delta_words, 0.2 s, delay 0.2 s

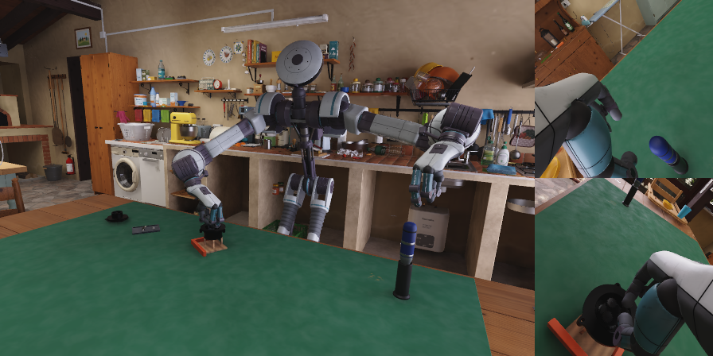R -212 442 1138, 0 100 0, 78 1 -62, 3, tips 24 40 133, 27 72 136, 9 56 79. L 433 229 808, 0 100 0, 75 1 66, 36, tips 22 -19 142, 23 -97 143, 9 -54 93. Base. Camera 531, 1 21 98, 100 -2 0

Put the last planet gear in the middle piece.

R down 3 close 3t501506498i501494497m500500500 L right 0 close 1t500500500i500500500m500500499 B500500500
